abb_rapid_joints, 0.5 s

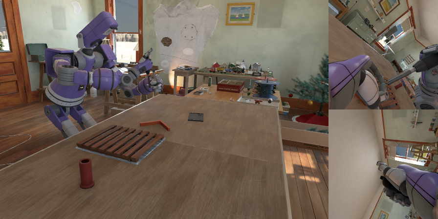R joints 118 42 -93 91 63 44 130, 578 -10 1155, -32 77 55, 95 27 17, 0, tips 66 95 79, 21 34 77, 5 29 65, -11 29 62. L joints 68 15 -15 90 86 -58 39, 597 -10 957, -21 -97 -7, -98 21 6, 0, tips 18 -40 107, 19 -52 108, 7 -45 63, -10 -43 56. Torso joints 319. Base. Camera 1265 -1203 1237, -41 86 -29, 90 43 2
T_ROB_R: MoveAbsJ [117.5,41.8,-93.2,91.0,62.7,43.7,130.4], vmax, fine, tool0;
T_ROB_R: g_MoveTo 0.0;
T_ROB_R: Set_thumb [66.3,95.1,79.3];
T_ROB_R: Set_index [20.9,34.4,77.3];
T_ROB_R: Set_middle [5.1,29.5,65.0];
T_ROB_R: Set_ring [-10.8,29.0,62.2];
T_ROB_L: MoveAbsJ [67.7,15.3,-15.3,89.6,86.2,-57.8,39.1], vmax, fine, tool0;
T_ROB_L: g_MoveTo 0.0;
T_ROB_L: Set_thumb [18.3,-39.8,106.6];
T_ROB_L: Set_index [19.0,-51.7,108.3];
T_ROB_L: Set_middle [6.5,-45.4,62.7];
T_ROB_L: Set_ring [-10.3,-42.9,55.8];
Set_torso [319.0];
Set_base [0.0,0.0,0.0];

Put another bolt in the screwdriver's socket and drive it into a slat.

T_ROB_R: MoveAbsJ [117.8,41.8,-93.3,90.9,62.3,43.7,130.4], vmax, fine, tool0;
T_ROB_R: Set_thumb [63.7,96.0,79.3];
T_ROB_R: Set_index [21.1,34.3,73.2];
T_ROB_R: Set_middle [5.0,31.8,62.4];
T_ROB_R: Set_ring [-10.9,30.3,60.7];
T_ROB_L: MoveAbsJ [67.7,15.4,-15.3,89.7,86.1,-57.8,39.3], vmax, fine, tool0;
T_ROB_L: Set_thumb [18.2,-38.2,106.7];
T_ROB_L: Set_index [19.0,-53.3,108.4];
T_ROB_L: Set_middle [6.5,-45.5,62.8];
T_ROB_L: Set_ring [-10.3,-42.5,56.1];
